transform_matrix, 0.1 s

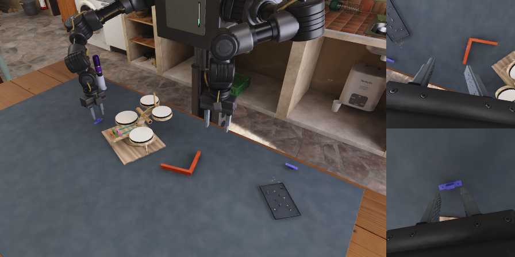R 503 -271 45, 0 0 -100, -100 1 0, 40. L 470 389 255, 0 0 -100, 23 -97 0, 60. Camera 1115 747 823, -64 -45 -62, -58 81 0
right matrix: -0.008 -1.000 0.002 0.503 -1.000 0.008 0.004 -0.271 -0.004 -0.002 -1.000 0.045; gripper: 0.040
left matrix: 0.972 0.233 0.002 0.470 0.233 -0.972 -0.004 0.389 0.001 0.004 -1.000 0.255; gripper: 0.060

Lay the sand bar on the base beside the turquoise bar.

right matrix: -0.007 -1.000 0.002 0.503 -1.000 0.007 0.004 -0.271 -0.004 -0.002 -1.000 0.043
left matrix: 0.972 0.234 0.002 0.470 0.234 -0.972 -0.004 0.389 0.001 0.004 -1.000 0.255
